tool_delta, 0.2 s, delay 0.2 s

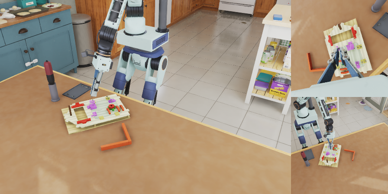R -245 635 1030, -29 93 -23, -38 11 92, 7. Base. Camera 773, 0 54 84, 100 0 0

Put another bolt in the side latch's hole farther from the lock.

R473487552494508492501 B500500500
